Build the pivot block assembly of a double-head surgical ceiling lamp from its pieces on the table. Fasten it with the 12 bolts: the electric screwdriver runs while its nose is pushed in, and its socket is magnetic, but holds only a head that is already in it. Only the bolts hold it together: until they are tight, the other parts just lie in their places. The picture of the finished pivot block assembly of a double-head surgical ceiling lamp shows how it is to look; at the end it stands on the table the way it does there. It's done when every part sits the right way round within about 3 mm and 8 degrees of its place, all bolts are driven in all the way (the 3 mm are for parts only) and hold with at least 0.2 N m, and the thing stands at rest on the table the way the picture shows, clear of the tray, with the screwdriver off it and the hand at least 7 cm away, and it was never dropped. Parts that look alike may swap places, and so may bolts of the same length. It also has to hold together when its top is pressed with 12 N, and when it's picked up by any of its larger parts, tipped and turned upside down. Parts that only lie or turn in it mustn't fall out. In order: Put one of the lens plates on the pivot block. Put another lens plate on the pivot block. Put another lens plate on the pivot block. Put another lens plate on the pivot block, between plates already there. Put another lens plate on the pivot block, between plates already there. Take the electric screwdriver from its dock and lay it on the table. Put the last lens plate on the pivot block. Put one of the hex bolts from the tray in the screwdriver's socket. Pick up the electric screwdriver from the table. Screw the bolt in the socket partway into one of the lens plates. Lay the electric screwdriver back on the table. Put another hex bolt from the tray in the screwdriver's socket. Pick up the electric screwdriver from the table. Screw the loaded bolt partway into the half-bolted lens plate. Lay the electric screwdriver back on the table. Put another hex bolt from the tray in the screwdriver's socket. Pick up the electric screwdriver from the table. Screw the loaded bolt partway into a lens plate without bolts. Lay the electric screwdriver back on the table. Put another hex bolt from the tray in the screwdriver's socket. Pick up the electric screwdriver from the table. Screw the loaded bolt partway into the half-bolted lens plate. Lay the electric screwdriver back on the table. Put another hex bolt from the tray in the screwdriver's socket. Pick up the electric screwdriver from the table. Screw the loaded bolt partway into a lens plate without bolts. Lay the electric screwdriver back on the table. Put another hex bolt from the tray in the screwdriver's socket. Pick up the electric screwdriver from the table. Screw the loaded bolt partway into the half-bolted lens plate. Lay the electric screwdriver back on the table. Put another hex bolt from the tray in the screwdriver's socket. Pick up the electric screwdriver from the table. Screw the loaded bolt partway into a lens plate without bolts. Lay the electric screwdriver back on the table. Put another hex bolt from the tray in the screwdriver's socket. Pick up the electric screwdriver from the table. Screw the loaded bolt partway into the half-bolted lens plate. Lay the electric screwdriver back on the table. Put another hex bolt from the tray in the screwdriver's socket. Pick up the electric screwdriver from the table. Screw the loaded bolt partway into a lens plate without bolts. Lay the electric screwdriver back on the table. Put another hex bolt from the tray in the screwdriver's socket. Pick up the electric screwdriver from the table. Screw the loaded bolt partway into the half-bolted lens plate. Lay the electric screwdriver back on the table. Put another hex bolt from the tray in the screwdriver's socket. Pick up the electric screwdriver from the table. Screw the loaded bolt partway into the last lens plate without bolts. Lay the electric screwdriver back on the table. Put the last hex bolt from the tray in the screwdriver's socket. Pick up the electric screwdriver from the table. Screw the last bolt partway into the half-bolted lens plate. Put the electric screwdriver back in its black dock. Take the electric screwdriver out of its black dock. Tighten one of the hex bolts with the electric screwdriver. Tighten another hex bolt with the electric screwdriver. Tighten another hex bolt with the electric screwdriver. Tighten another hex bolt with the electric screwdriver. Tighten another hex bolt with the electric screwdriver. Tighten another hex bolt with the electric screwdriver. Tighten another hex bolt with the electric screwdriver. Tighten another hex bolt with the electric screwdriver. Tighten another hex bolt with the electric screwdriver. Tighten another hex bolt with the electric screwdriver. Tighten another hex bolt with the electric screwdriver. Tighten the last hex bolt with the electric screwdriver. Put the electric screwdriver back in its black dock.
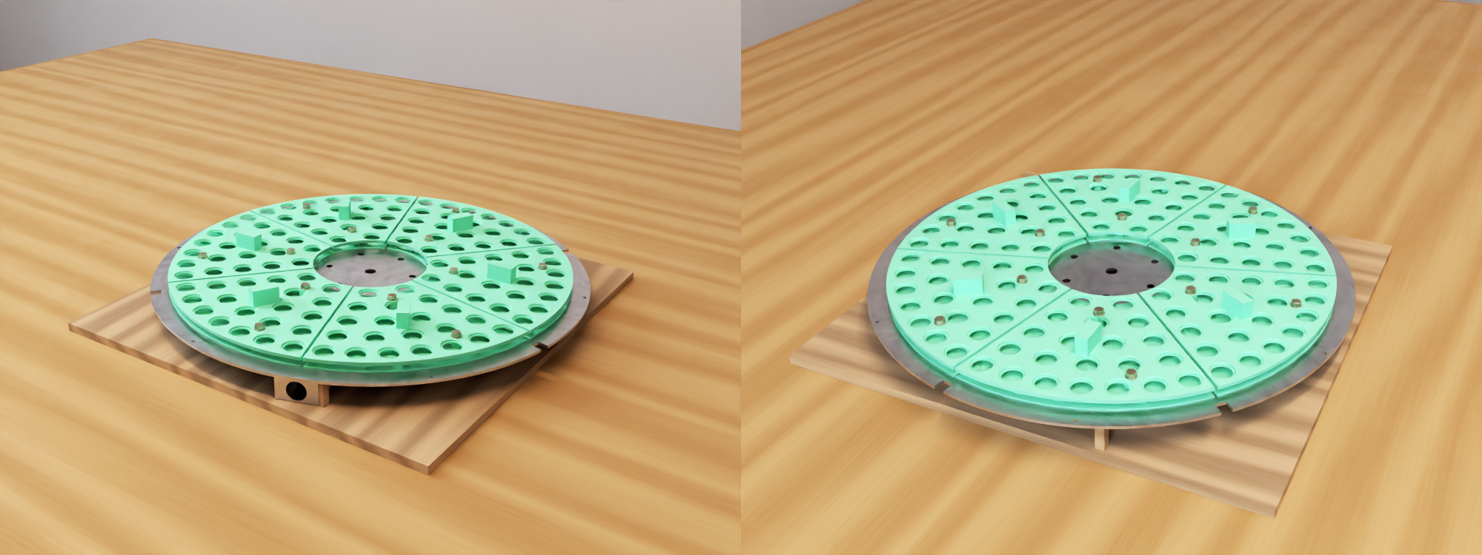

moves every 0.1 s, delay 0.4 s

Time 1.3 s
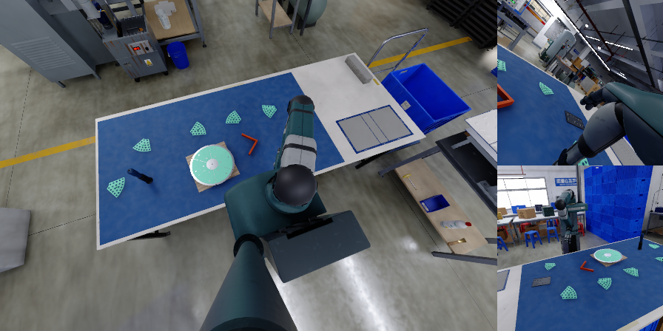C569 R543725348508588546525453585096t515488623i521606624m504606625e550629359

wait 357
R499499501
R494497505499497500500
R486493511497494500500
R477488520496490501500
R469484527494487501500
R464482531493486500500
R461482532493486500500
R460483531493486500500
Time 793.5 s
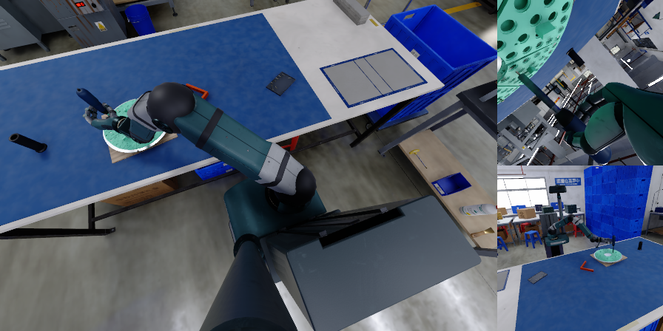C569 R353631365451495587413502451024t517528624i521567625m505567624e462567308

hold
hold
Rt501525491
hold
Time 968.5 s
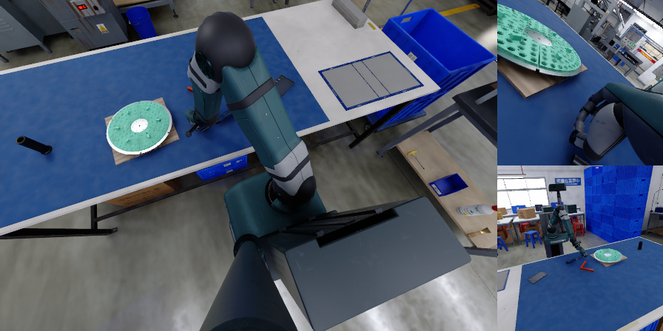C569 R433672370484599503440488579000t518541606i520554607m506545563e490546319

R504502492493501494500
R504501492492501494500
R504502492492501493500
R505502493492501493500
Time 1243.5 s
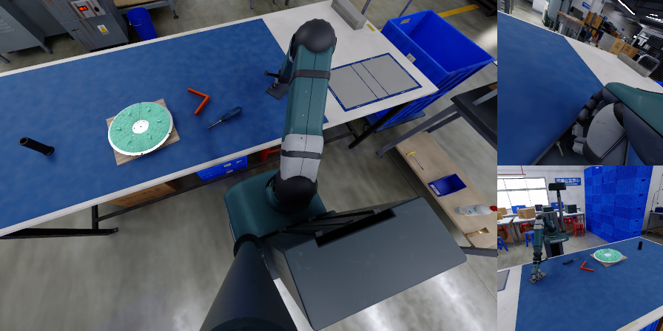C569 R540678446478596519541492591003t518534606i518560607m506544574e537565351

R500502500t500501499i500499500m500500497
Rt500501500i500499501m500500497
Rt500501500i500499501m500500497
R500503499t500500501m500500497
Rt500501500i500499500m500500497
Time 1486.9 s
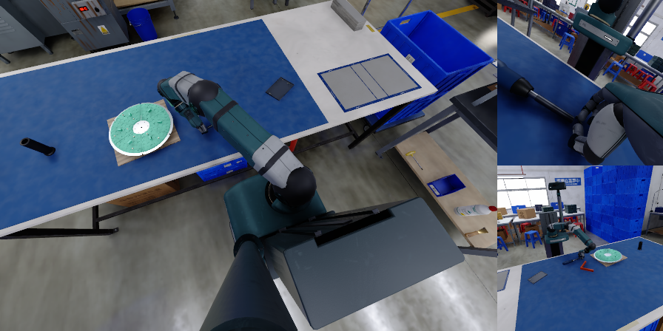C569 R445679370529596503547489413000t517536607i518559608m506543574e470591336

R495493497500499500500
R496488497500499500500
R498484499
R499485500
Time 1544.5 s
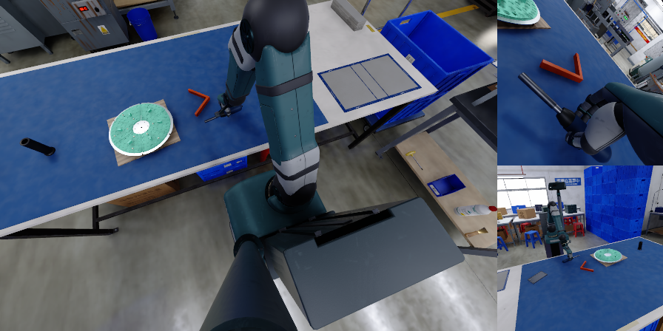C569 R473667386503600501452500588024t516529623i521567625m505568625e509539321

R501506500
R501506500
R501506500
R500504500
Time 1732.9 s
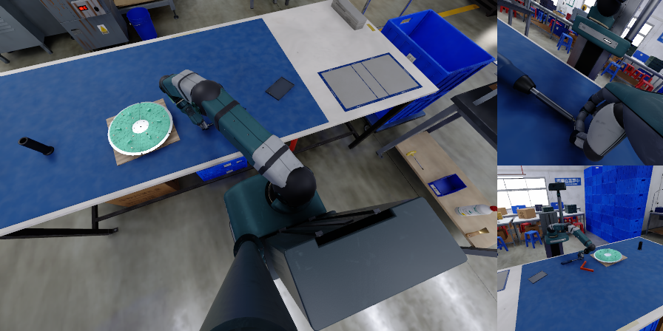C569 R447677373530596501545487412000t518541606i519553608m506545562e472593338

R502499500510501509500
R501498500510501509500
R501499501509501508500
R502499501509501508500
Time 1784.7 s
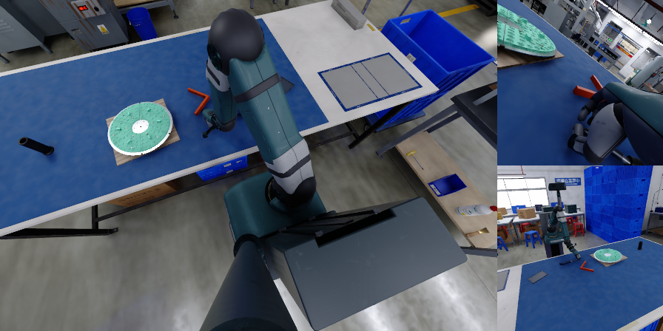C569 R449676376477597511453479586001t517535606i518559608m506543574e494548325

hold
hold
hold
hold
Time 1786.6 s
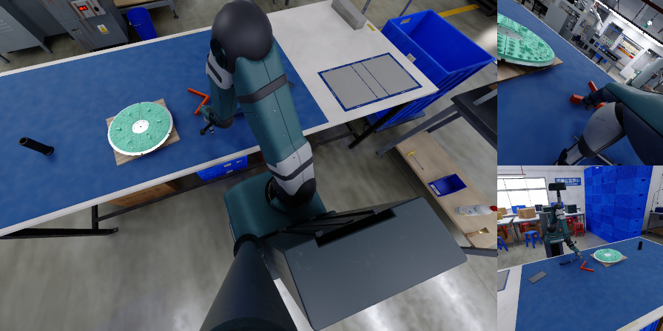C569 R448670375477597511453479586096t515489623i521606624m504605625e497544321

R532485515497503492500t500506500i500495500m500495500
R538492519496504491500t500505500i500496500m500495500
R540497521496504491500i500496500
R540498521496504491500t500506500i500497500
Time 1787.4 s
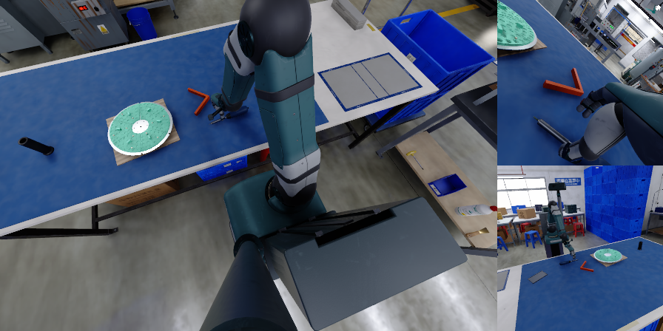C569 R467661383492600506456491590060t515510624i521585626m504584625e508536316

R509499505
R504500502
R502500500500500500500
R501500500
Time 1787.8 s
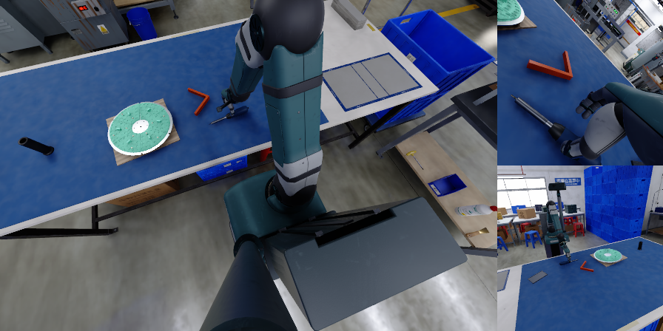C569 R478661388500600501460499591055t515513624i521583626m504582625e513536317

hold
hold
hold
hold
hold
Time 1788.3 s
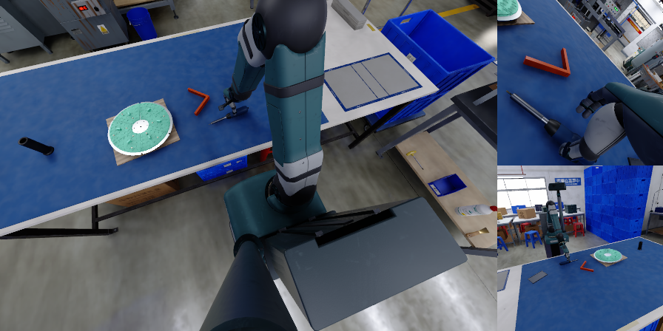C569 R479661389501600500460500592058t515511624i521583626m504583625e514536317

R501504500
R502513500
R502520500500500500500
R501522500
R501519500
R500515500
R500511500
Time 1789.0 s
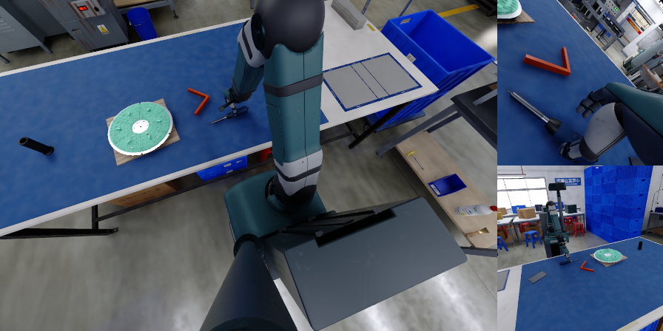C569 R480663389501600500460500592058t515510624i521583626m504583625e513537319

R500506499
hold
hold
Rt500506500i500495500m500495500
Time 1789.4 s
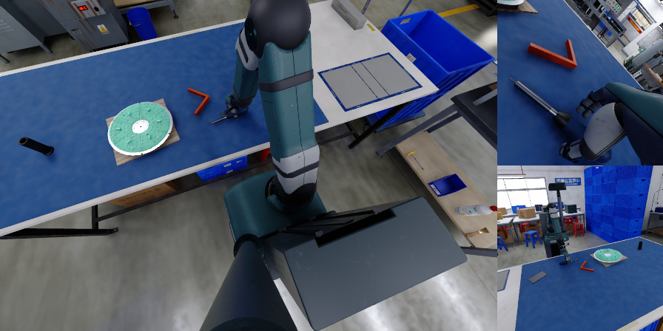C569 R480671389501600500460500592058t515510624i521583626m504583625e511541325

hold
Rm500495500
Rt500504500i500495500m500495500
Rt500504500m500495500
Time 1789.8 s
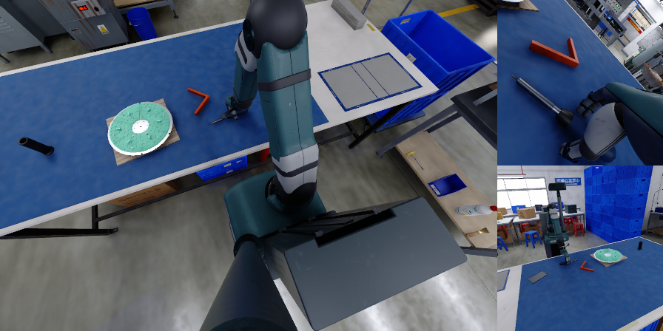C569 R480672389501600500460500592058t515511624i521583626m504583625e510542326

Rt500506499i500495499m500498499
Rt501516497i500489498m500495499
Rt501524494i500484496m500492498
Rt501519496i500487498
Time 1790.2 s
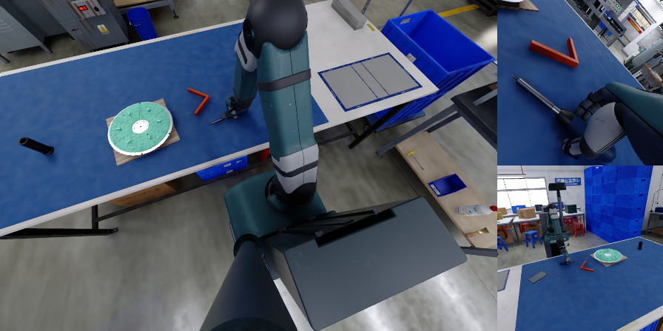C569 R480672389501600500460500592045t515517624i521577626m504577625e510542326

Rt502521494i499484496m500492498
hold
Rt502522492i499481494m500491498
Rt502523492i500481494m500491498
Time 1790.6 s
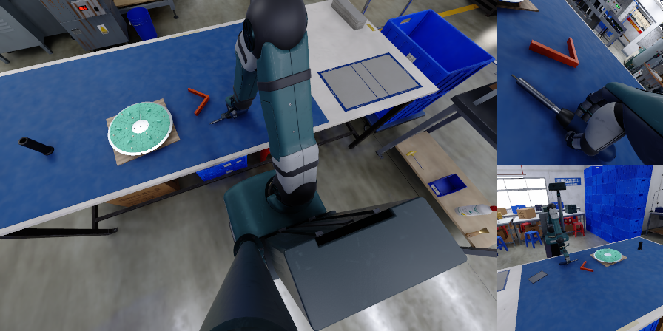C569 R480672389501600500460500592026t516529622i521569624m504570624e510542326

Rt502524491i500480494m500491498
hold
Ri499481494
hold
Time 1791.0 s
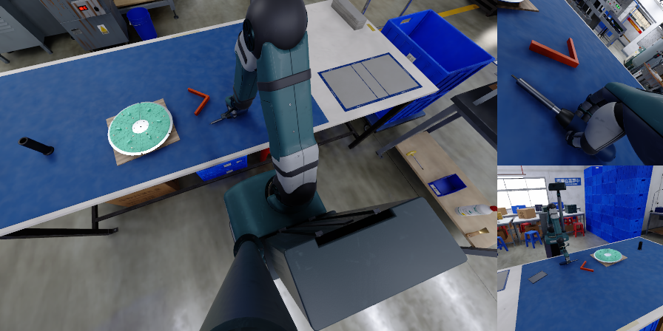C569 R480672389501600500460500592024t516529623i521568625m504569624e510542326

hold
hold
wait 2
R500496500
R500487500m501491497
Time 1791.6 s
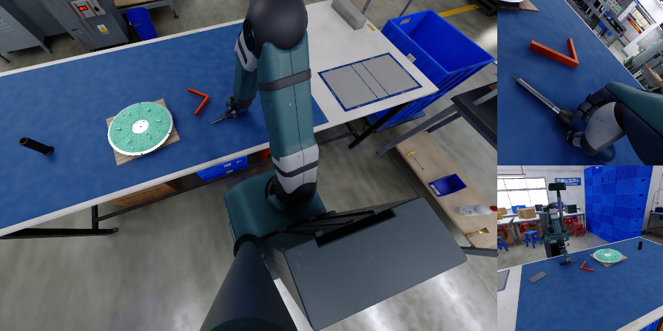C569 R480672389501600500460500592024t516529623i521568625m504569625e510542326

R499477501
R496469501501498499500
R490467502503495499500
R482468504505491498500
R473471505507488497500
R466474507509485497500
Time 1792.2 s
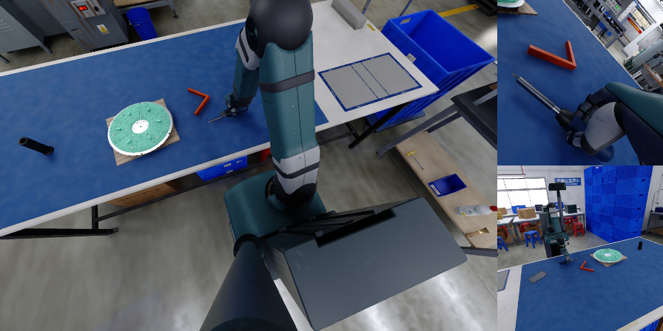C569 R480668389501600500460500592024t516529623i521568625m504569625e512539322

R463477506510484496500
R463480506512483496500
R463482504513483496500
R462483503513483496500
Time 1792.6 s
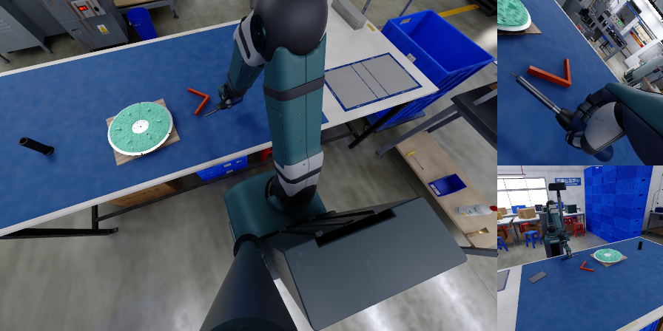C569 R473655391504600507449495586024t516529623i521568625m504569625e513534314

R462483502514483495500t503525491
R463483501516482495500
R464485500517483495500
R464487498517484496500
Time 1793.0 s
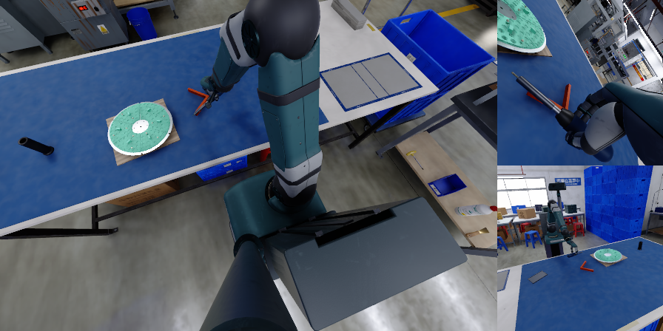C569 R458646394506597525430486570024t516529623i521568625m504569625e509534312

R464488497517484496500
R465488496518485495500
R465489495518485495500
R465489495518486496500
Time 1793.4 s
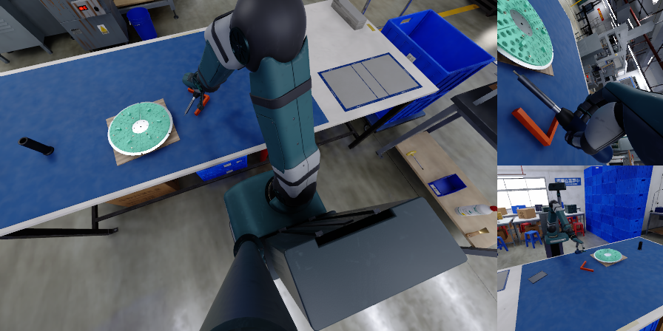C569 R443639396504588547413480546024t516529623i521568625m504568625e505535311

R464490494518487496500t501525491
R464492493519487496500
R464493492519488497500
R464492491518489497500
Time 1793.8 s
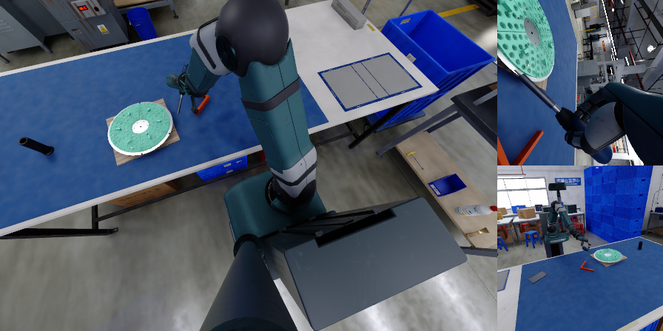C569 R428634396497574567404478520024t517529623i521568625m504568625e500537311

R463491490518490497500
R463492490518490498500
R462494488517491498500
R460495486515491498500
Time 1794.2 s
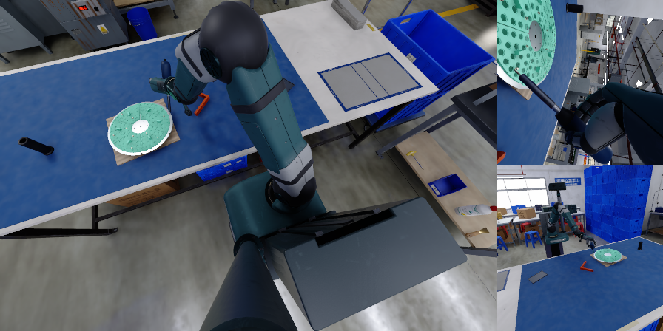C569 R413630395487554583402482496024t517529623i521568625m504568625e494541312

R459495485514492499500
R459496485514492500500
R463498486513493500500
R470503487510495500500
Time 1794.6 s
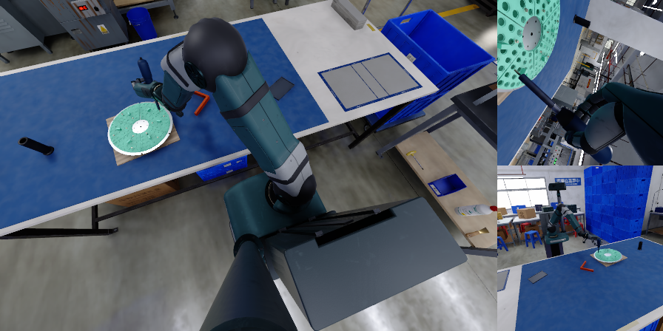C569 R396626392476532592403490478024t517529623i521568625m504568625e486545313

R478509491507496500500
R487516494505498500500
R494519497503499500500
R498517498t500525491
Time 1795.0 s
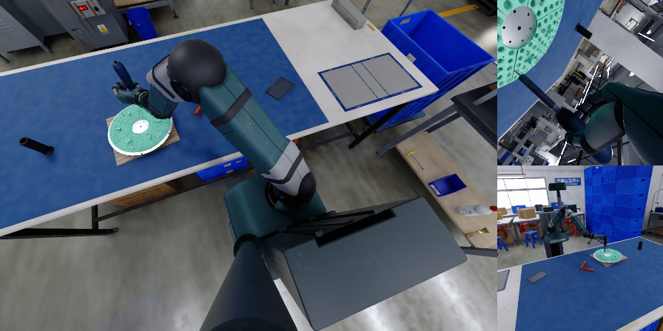C569 R378625386466512593406497466024t517529623i521568625m504568625e476554313

R499510499
R500505499
hold
hold
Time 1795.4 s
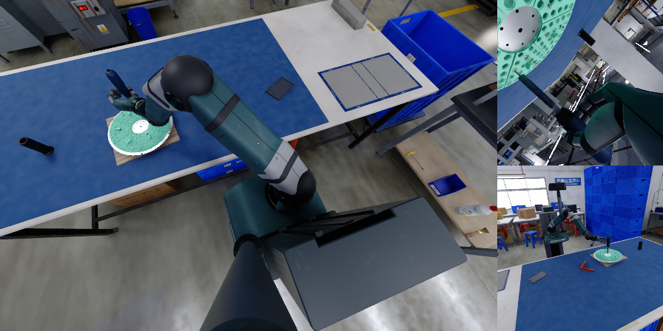C569 R373630384463507593407500463024t517529623i521568625m504568625e472559314

hold
hold
hold
hold
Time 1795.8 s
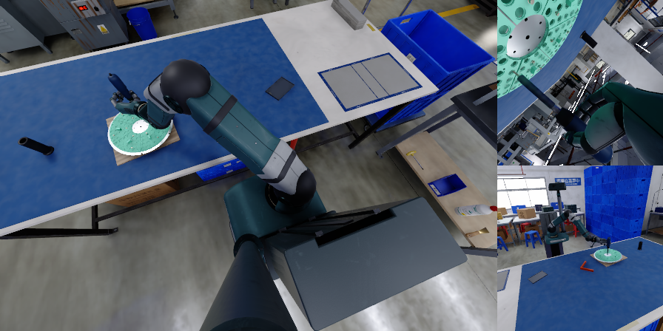C569 R373633384463507593407500463024t516529623i521568625m504568625e470561315

hold
hold
hold
hold
hold
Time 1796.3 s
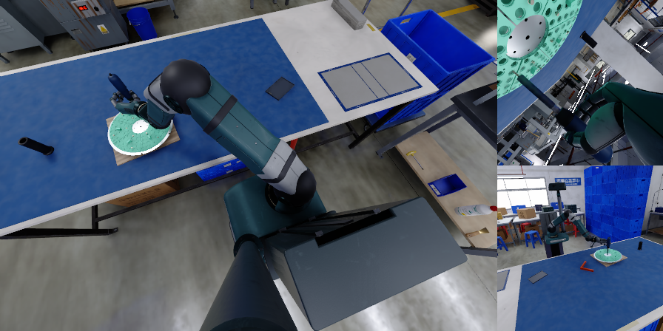C569 R373633384463507593407500463024t516529623i521568625m504568625e470561315

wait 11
R500500500501500500500
R500501500502500501500
R500502500503500501500
R500502500503500501500
R500501499503500501500
R501501499
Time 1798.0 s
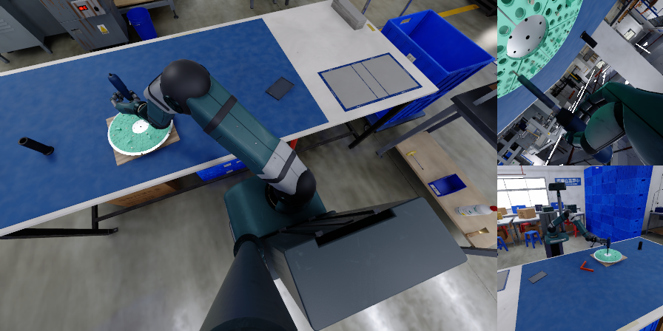C569 R373633384463506593407500463024t516529623i521568625m504568625e470561315

R501502499502500500500
R501503500502500500500
R500504500
R500503500
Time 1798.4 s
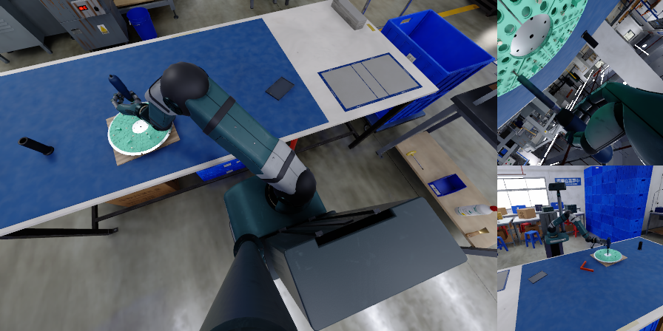C569 R372634384463502593407500463024t516529623i521568625m504568625e469563315

R500501500
hold
hold
hold
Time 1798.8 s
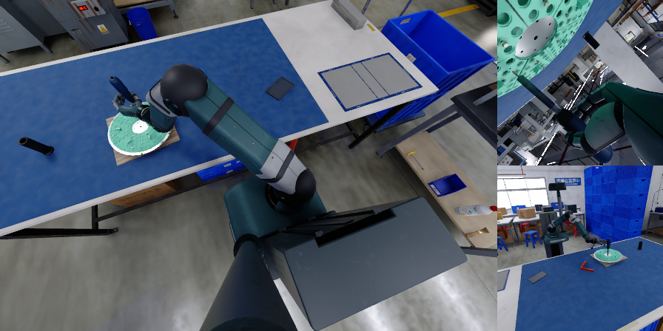C569 R373636384463500593407501463024t516529623i521568625m504568625e468564316

Rt501525491
hold
hold
hold
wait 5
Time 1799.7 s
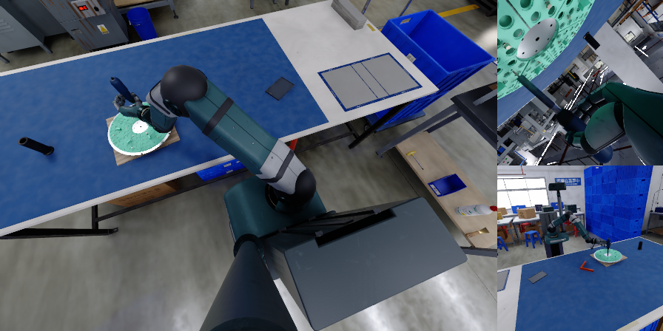C569 R372636384463500593407501463024t516529623i521568625m504568625e468565316

hold
hold
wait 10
R501499500
hold
